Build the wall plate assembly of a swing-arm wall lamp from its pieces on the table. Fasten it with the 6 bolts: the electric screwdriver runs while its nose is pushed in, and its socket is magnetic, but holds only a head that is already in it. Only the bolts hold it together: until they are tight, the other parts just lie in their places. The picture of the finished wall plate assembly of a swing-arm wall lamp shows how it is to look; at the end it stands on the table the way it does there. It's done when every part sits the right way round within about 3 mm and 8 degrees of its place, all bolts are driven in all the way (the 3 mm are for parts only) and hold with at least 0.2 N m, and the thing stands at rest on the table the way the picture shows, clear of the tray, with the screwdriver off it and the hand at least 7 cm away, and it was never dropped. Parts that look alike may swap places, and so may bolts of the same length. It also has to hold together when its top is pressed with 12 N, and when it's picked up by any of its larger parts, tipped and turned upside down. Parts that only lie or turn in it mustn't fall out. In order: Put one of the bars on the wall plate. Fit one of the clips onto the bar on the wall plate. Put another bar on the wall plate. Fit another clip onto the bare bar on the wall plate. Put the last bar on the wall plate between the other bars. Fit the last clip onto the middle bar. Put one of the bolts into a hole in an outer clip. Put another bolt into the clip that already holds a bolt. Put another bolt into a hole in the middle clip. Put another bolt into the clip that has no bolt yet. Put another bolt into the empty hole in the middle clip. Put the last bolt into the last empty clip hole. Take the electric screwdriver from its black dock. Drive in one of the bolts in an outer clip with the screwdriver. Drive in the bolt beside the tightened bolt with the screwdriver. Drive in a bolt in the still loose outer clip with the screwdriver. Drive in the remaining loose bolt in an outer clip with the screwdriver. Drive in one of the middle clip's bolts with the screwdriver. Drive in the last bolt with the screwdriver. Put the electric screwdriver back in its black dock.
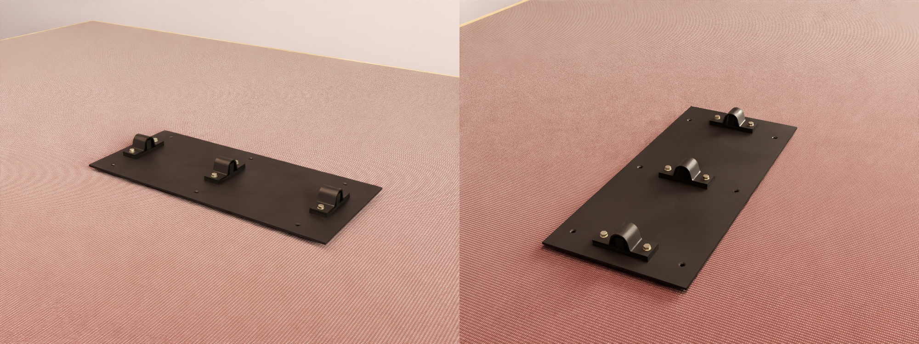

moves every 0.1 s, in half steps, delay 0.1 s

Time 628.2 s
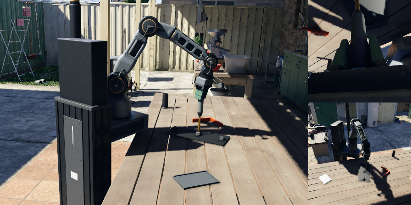C514 R564593636483598513441500419034e497505630

R503506499
R500504500
R500502500
hold
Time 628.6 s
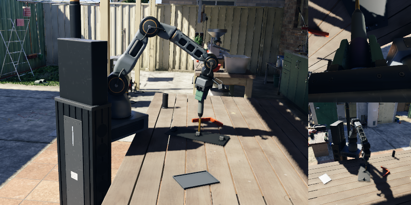C514 R565594636483598513441500419034e498506630

hold
R502500501
hold
R503500502
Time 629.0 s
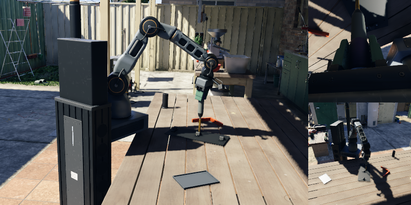C514 R565594636483598513441501419034e498506630

R503498502498500499500
hold
hold
hold
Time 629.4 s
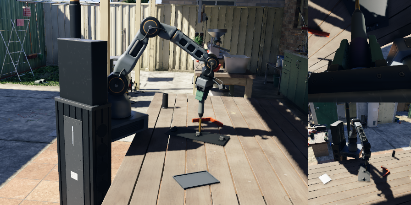C514 R565594637483598513441500419034e499506630

hold
hold
hold
hold
